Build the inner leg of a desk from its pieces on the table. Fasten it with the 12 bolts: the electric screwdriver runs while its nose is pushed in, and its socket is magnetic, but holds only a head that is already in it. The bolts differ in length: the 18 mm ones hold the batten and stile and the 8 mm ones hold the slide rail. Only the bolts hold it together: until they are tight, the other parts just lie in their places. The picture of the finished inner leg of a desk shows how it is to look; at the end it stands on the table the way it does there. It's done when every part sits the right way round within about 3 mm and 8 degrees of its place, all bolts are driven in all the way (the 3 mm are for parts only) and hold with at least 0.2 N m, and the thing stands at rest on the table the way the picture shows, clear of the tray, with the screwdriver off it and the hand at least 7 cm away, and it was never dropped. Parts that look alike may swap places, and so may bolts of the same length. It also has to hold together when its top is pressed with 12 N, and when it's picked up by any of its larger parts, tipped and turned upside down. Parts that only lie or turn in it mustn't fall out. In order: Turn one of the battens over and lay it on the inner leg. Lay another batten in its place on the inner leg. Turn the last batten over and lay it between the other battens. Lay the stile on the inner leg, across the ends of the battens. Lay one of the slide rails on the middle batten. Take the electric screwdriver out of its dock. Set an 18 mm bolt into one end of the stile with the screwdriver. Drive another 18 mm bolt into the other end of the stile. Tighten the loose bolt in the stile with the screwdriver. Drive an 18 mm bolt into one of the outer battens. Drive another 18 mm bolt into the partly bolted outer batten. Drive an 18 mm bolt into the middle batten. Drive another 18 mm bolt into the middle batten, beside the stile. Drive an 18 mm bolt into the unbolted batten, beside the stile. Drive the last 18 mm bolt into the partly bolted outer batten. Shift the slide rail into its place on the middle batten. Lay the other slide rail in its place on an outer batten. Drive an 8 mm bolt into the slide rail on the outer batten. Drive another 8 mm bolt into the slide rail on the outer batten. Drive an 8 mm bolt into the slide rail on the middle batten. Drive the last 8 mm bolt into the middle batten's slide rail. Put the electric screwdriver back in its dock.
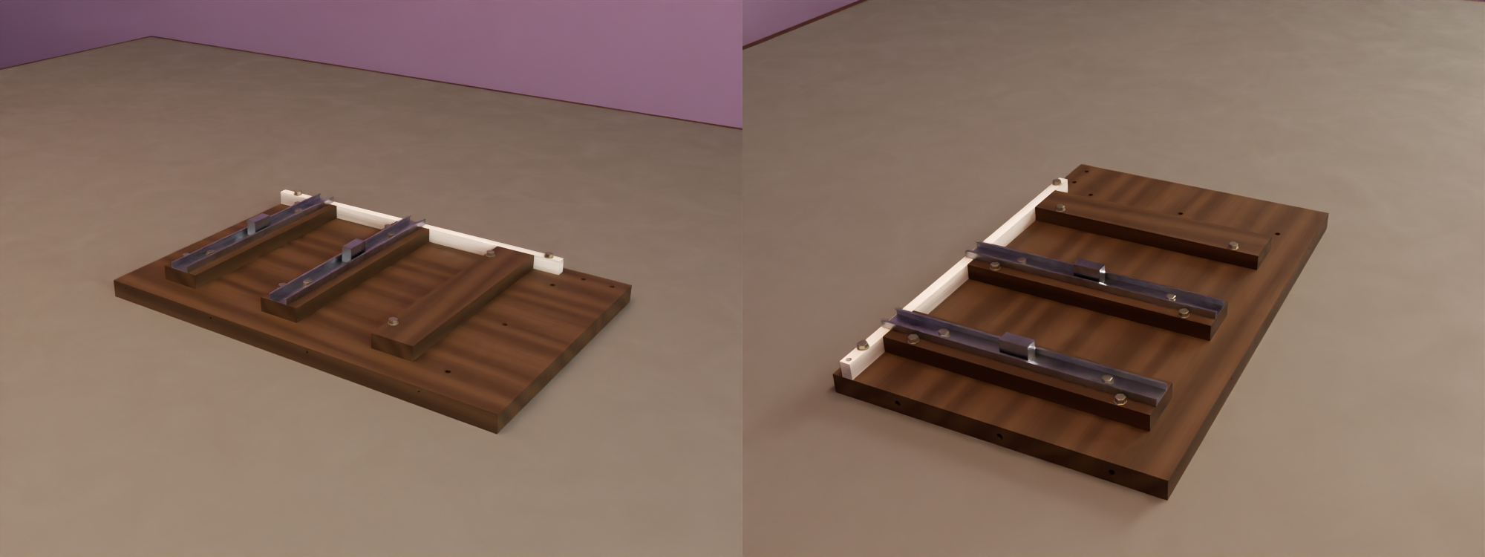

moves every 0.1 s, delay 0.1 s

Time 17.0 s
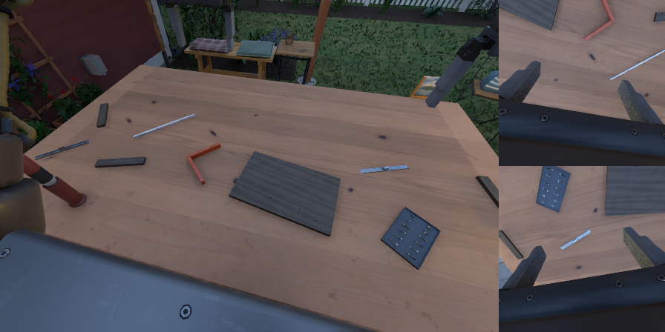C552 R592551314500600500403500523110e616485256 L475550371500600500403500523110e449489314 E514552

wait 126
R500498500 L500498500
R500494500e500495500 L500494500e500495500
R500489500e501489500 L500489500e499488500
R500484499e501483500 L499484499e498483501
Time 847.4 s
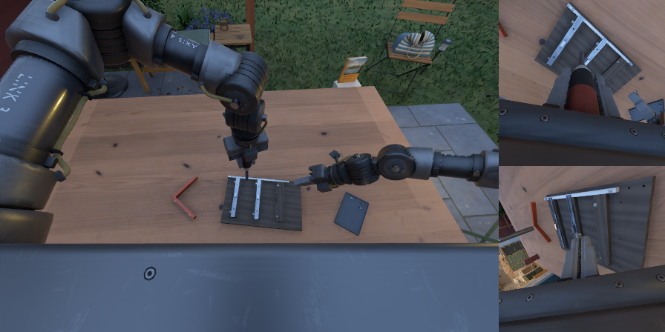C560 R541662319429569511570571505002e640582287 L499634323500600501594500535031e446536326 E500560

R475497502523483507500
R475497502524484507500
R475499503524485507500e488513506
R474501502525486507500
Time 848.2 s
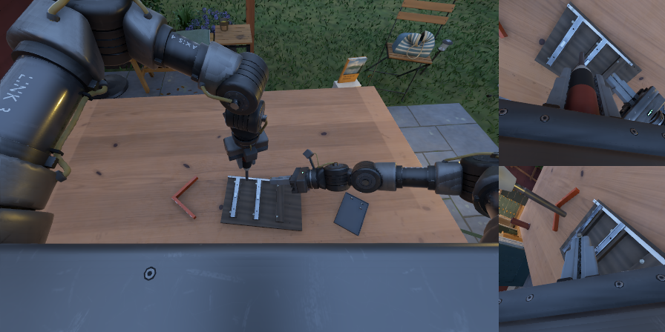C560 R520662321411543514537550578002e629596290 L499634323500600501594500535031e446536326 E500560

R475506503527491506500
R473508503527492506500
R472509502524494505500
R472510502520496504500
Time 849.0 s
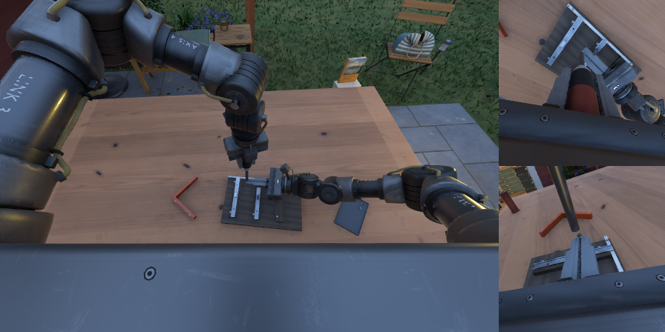C560 R499669323404521516517500599002e611612293 L499634323500600501594500535031e446536326 E500560

hold
hold
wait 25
L499500500
L498502501
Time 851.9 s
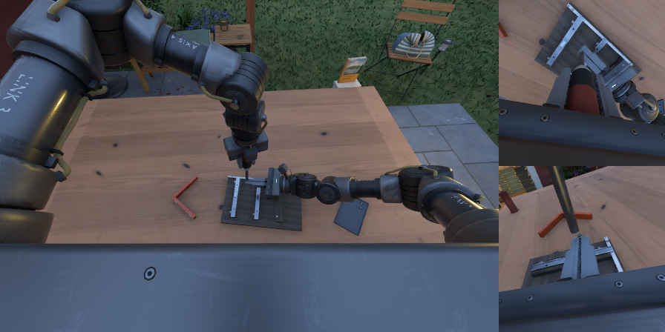C560 R498669323404521516516500599002e610613293 L499634323500600501594500535031e446536326 E500560

L497504502
L498505502
L499504501
L499504500
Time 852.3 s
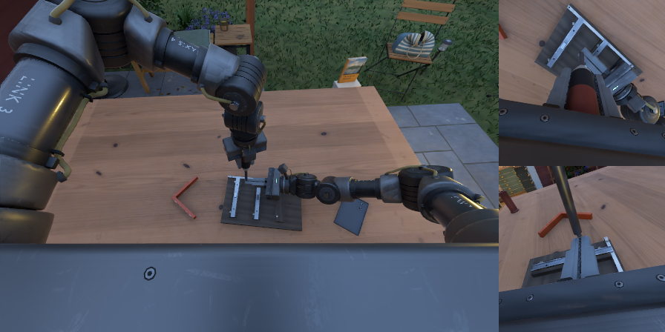C560 R498669323404521516516500599002e610613293 L498636324500600501594500535031e445537327 E500560

L500504499
L500505499
L500505500
L500504500
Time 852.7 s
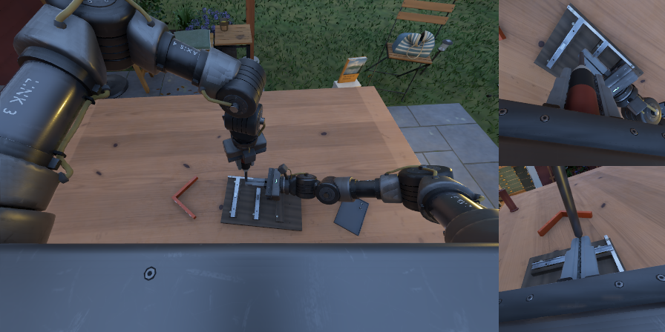C560 R498670323404522516516500599002e610613293 L498638324500600501594500535031e445539327 E500560

hold
hold
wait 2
L500501499
L500498499
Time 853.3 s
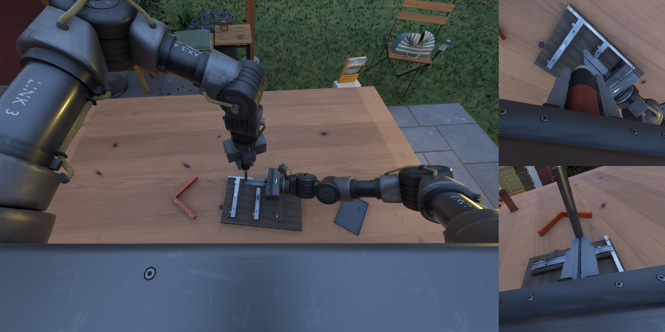C560 R498670323404522516516500599002e610612293 L498638324499600501594500535031e446539327 E500560

L500496499
L500497499
hold
hold
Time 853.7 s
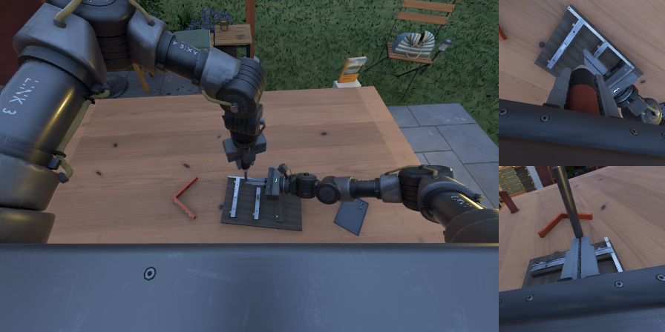C560 R498669323404521516516499599002e610612293 L498637324499600502594500535031e445538327 E500560

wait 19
L500500500
L500501500
L500501499499500500500
hold
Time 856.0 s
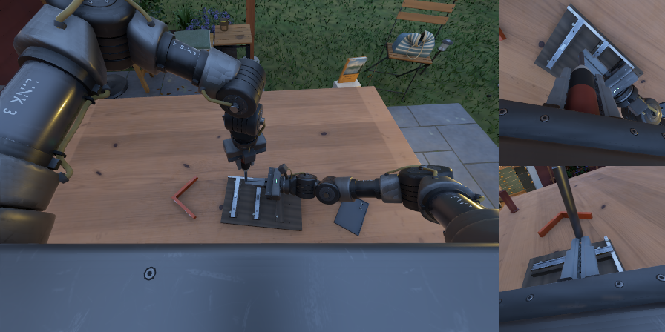C560 R498669323404521516516500599002e610613293 L498638324500600501594500535031e445539327 E500560

hold
R500498500
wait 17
L500500500
L500497500
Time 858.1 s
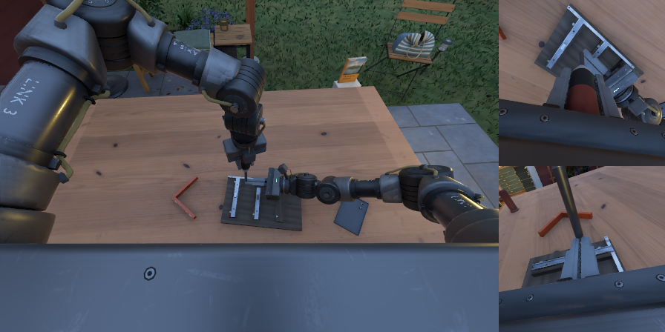C560 R498669323404521516516500599002e610612293 L498638324500600501594500535031e445539327 E500560

R500499500500500501500 L500493500
R500500500500500505500 L502491498
R501502500501500509500 L503490497
R500501499502500512500 L502493498
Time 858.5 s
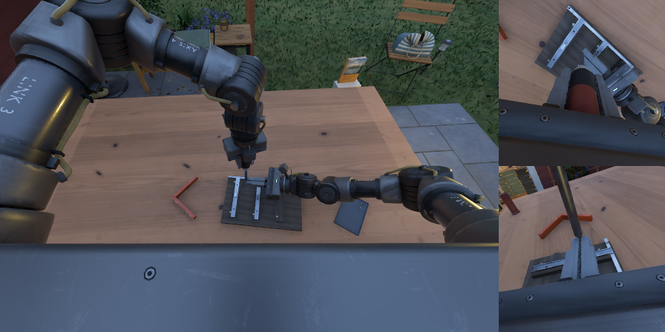C560 R498669324403518516516500599002e610613293 L498636324500600501594500535031e445537327 E500560

R501501500502500511500
R500501500501500507500
hold
hold
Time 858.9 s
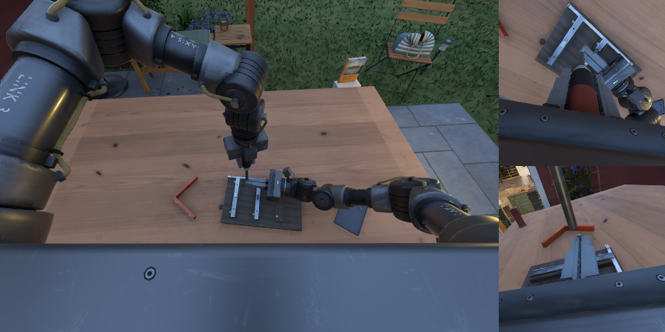C560 R498669324401503516516500599002e606619288 L499634323500600501594500535031e445536327 E500560

hold
hold
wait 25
L500502500
L500504502
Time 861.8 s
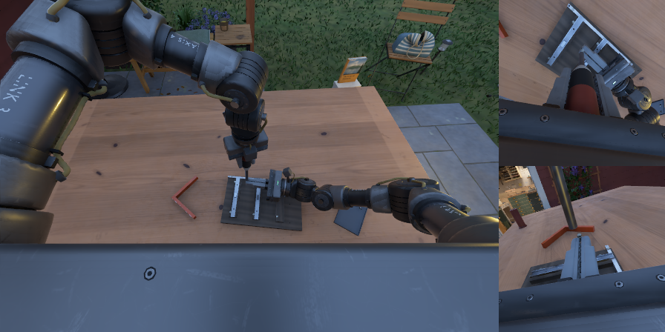C560 R498669324401503516516500599002e606620288 L499634323500600501594500535031e445536327 E500560

L500506502
R500499500 L500506502
L500505501
L500505500
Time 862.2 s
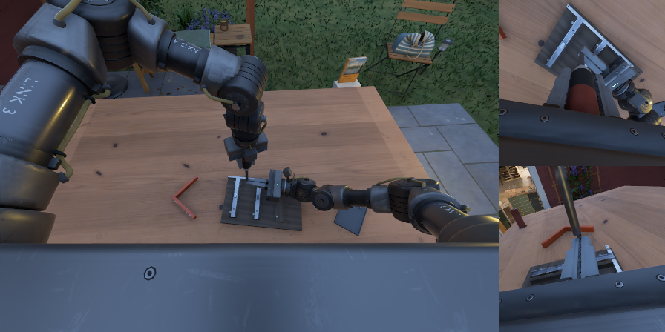C560 R498669324401503516516500599002e606620288 L499637324500600501594500535031e446538327 E500560

L499507499
L499506499
L499505499
hold
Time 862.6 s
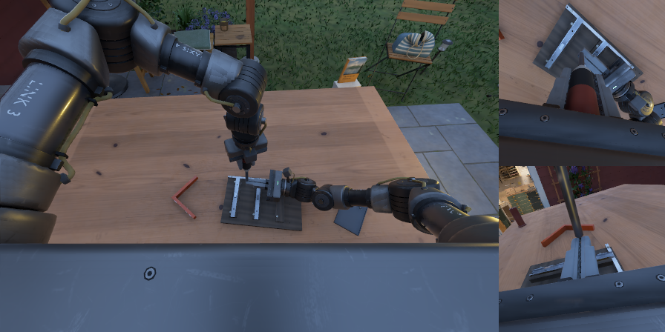C560 R498670324401504516516500599002e606619288 L499638324500600501594500535031e446540327 E500560

hold
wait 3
L499500499
L499497499
L499497499
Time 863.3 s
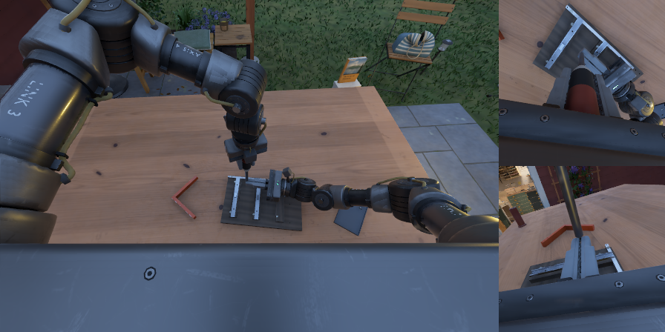C560 R498669324401504516516500599002e606619288 L499638324500600501594500535031e446540327 E500560

hold
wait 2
L500501499
hold
hold
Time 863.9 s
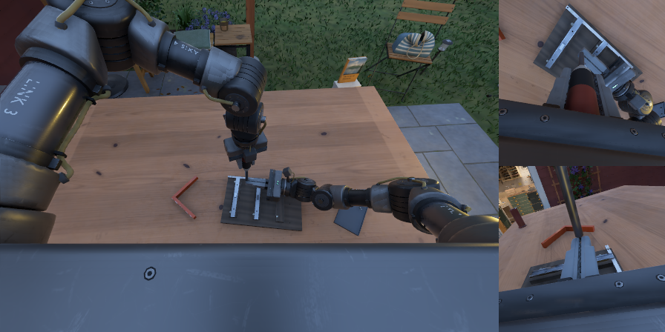C560 R498669324401503516516500599002e606619288 L499637324500600501594500535031e445539327 E500560

hold
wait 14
L500498499
L500494499e501493499
R500500500499500497500 L500491497
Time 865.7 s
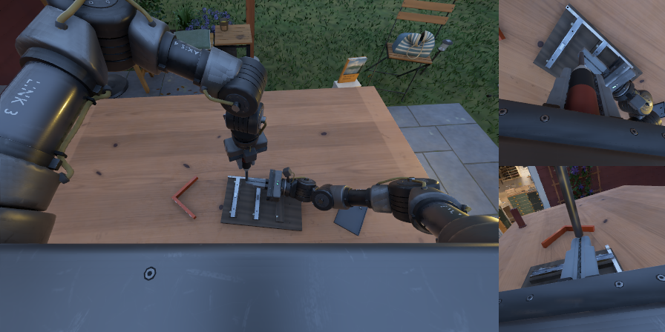C560 R498669324401503516516500599002e606619288 L499637324500600501594500535031e446539327 E500560

R501501499498500491500 L501490495
R501500499498500488500e510482515 L501493496
R502501499498500488500 L500496498500501500500
R501501499498500492500
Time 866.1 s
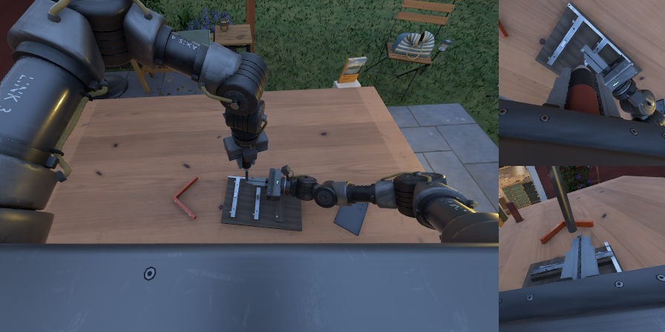C560 R498669324402513516516500599002e608615292 L499634323500600501594500535031e446536327 E500560

R501500499499500496500 L500499500
hold
R500500500
hold
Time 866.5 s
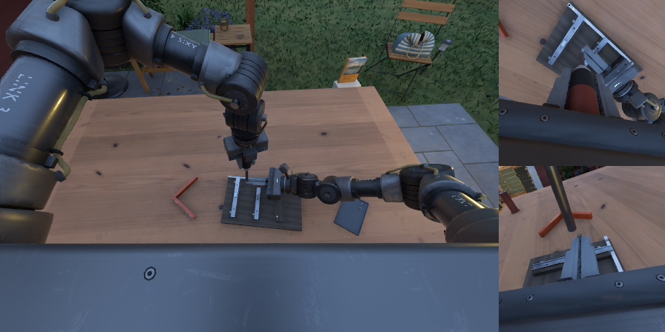C560 R499669323404521516516501599002e610612294 L499634323500600501594500534031e446536326 E500560

hold
L500499500
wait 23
L500501502
L500504504
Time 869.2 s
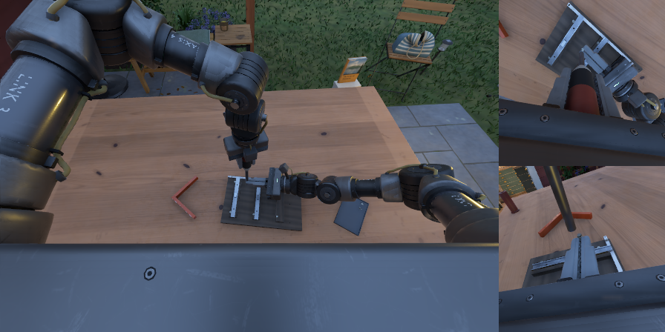C560 R498669323404521516516501599002e610612294 L499634323500600501594500534031e446536326 E500560

L499506503
R500499500 L499506502
L500505501
L500505500
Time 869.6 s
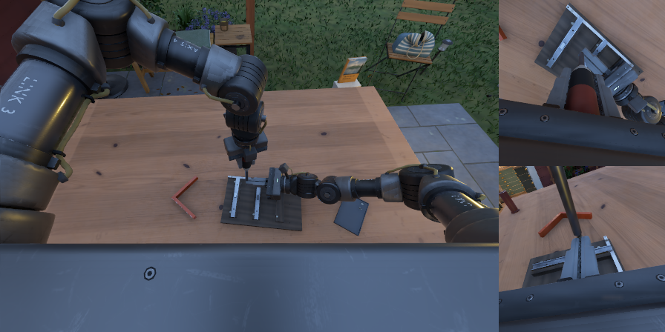C560 R498669323404521516516501599002e610612294 L499637324500600501594500534031e446538327 E500560

L500505499
L500505499
hold
L499503500
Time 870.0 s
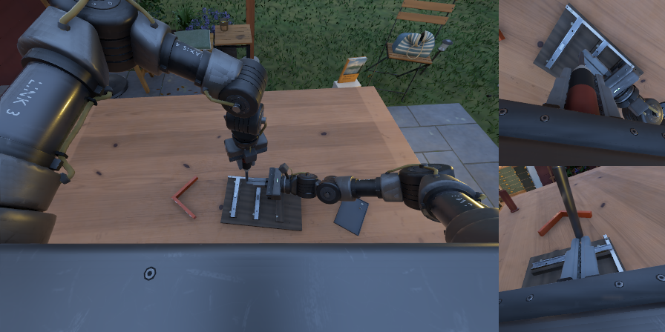C560 R499670323404522516516501599002e610612294 L499638324500600501594500534031e446539327 E500560

hold
hold
L500502499
hold
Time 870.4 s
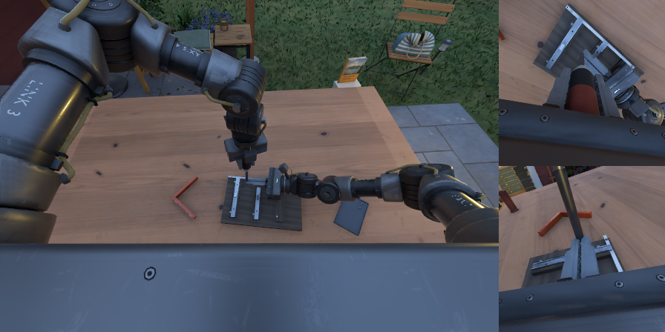C560 R499669324404522516517501599002e610612294 L499639324500600500594500534031e446539327 E500560

L501499499
L501496499
L500497499
hold
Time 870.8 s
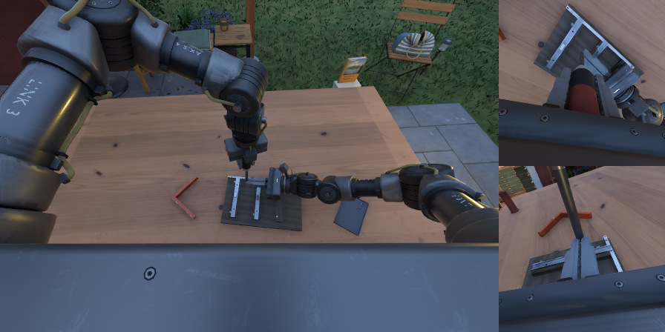C560 R498669323404521516517501599002e610612294 L499638324499600501594501534031e446539327 E500560

hold
hold
hold
hold
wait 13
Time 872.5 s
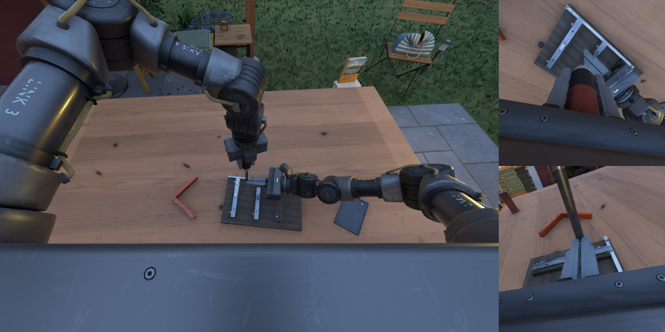C560 R499669323404521516516501599002e610612294 L499638324499600501594500534031e446539327 E500560

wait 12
R500500500500500500514
R500500500500500500511
hold
hold
R500500499
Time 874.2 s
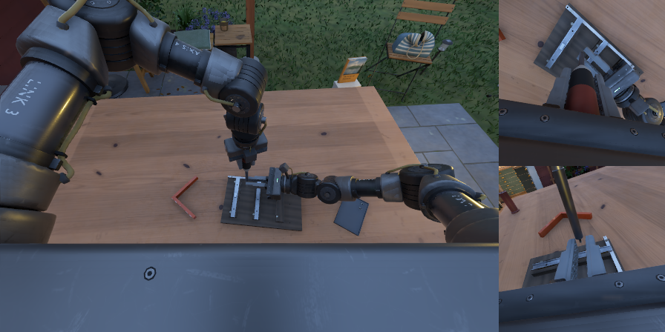C560 R499669324404521516516501599013e610612294 L499638324500600501594500534031e446539327 E500560

R503499498
R508499498 L500498500
R512498498 L500497500
R514497498 L500496500
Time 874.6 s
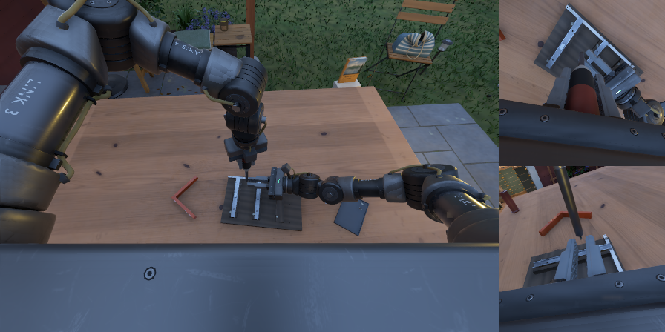C560 R501669323404521516516501599013e612611293 L499638324500600501594500534031e446539327 E500560

R512497498
R510499497500500499500 L499500500
R513501497498500497500 L495503501
R519503496496500494500 L490508503
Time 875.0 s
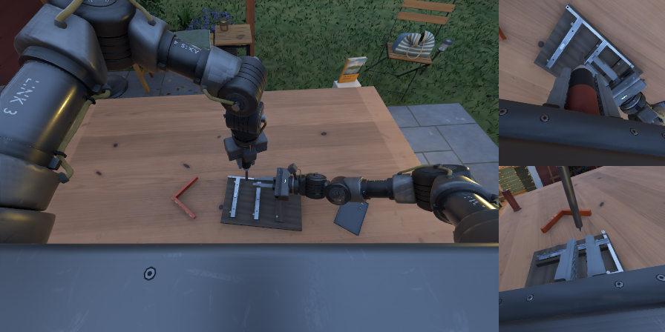C560 R506668322404522516517501599013e616609292 L498637324500600501594500534031e446538327 E500560

R526504495495501491500 L483516506500499500500
R533505494494502488500 L479523509
R541506492492502485500 L480526508e486517502
R548507491491502483500e528467498 L485525506
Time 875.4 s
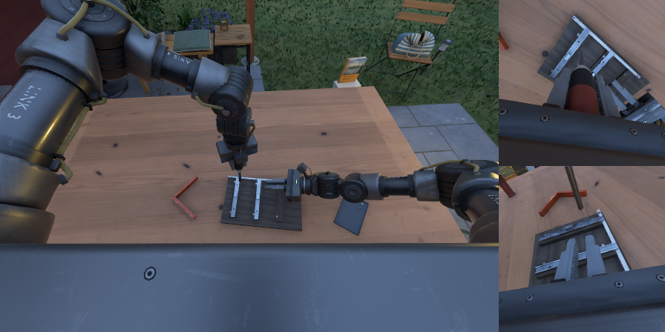C560 R519670320409538516519506598013e624602291 L491645327499600500594500535031e440543328 E500560

R551507492491503483500 L493518503
R552506492491503482500 L498511501
R551505491491503482500
R551505490492504482500 L500500499
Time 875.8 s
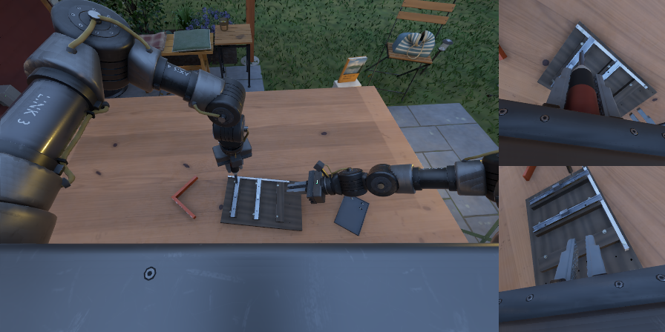C560 R541672316423562513526513596013e636588288 L488652328499600501594500535031e438549328 E500560

R551506489492505482500
R551506489492505482500e513476493
R553507490492505482500
R553507492493505482500
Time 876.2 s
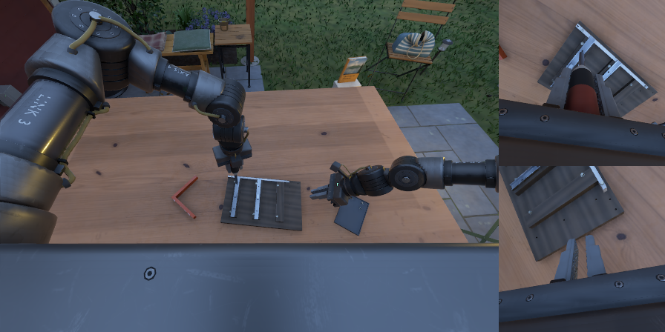C560 R563675312442581510537515592013e644577284 L488652328500600501594500535031e438549328 E500560

R553507490493505481500
R552506490494506481500
R552504492494506481500e504486498
R552504493494506481500
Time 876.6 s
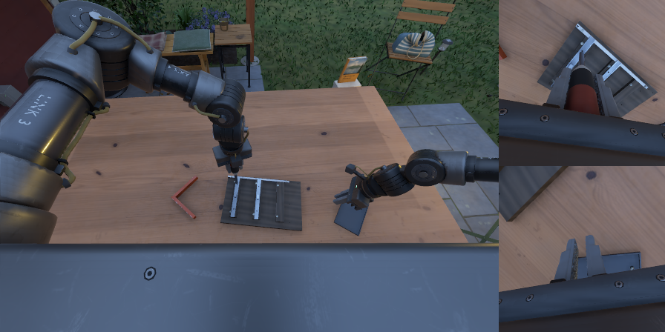C560 R586677308467594506548512587013e648570280 L488652328500600501594500535031e438549328 E500560

R553504493495507481500
R551507492496506482500e503500495
R542512494497505485500
R529515496498504489500
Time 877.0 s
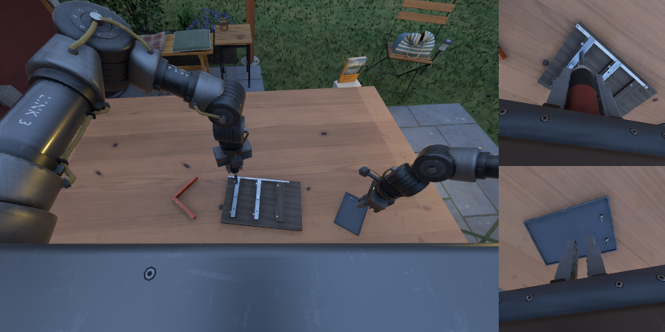C560 R608680305493600501558503581013e649567278 L488652328500600501594500535031e438549328 E500560

R513515498499502494500
R503512500
R500507500
hold
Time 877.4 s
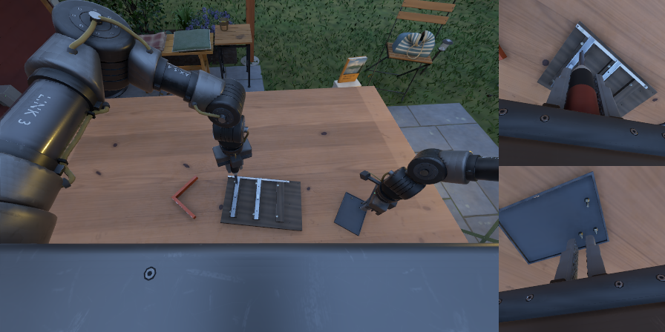C560 R613685304500600500561500580013e648570280 L488652328500600501594500535031e438549328 E500560

hold
hold
hold
hold
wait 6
